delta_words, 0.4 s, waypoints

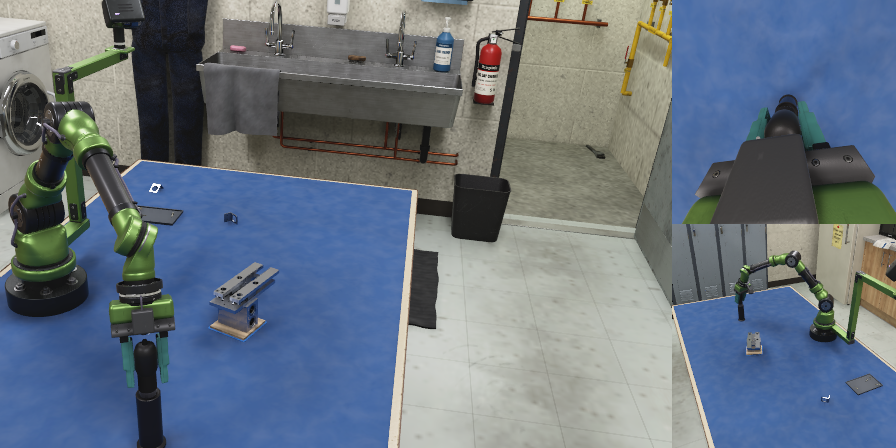R -256 686 861, 11 94 -33, -95 1 -30, 40. Camera 832, 3 42 91, 100 -6 0

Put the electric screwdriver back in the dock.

R right 1 down 2 tipaway 0 open 22
